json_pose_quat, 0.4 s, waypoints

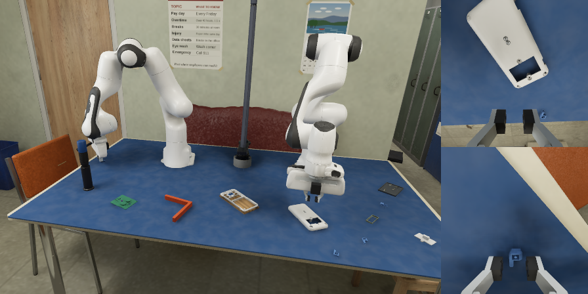R 146 -776 27, 0 0 -100, -71 -70 0, 26. L 501 310 120, 1 0 -100, 6 100 0, 19. Camera 1489 128 681, -92 -16 -36, -18 98 2
{"right": {"position": [0.146, -0.776, 0.027], "rotation": [0.001, -0.923, 0.386, 0.001], "gripper": 0.026}, "left": {"position": [0.501, 0.310, 0.120], "rotation": [0.004, 0.031, 0.999, -0.002], "gripper": 0.019}}

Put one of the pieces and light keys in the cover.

{"right": {"position": [0.142, -0.773, 0.018], "rotation": [0.002, -0.922, 0.387, 0.003]}}
